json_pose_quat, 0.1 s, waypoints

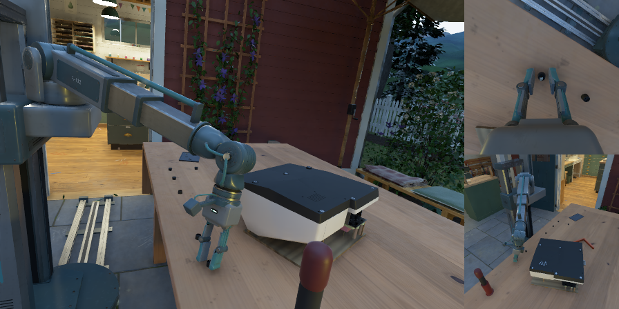R 426 -583 781, -23 -14 -96, -50 86 -1, 26. Base. Camera 263 -1073 1163, 35 90 -26, 94 -34 10
{"arm": {"position": [0.426, -0.583, 0.781], "rotation": [0.128, 0.258, -0.957, 0.037], "gripper": 0.026}, "base": [0.000, 0.000, 0.000]}

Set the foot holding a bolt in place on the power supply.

{"arm": {"position": [0.427, -0.581, 0.780], "rotation": [0.178, 0.256, -0.949, 0.051]}}
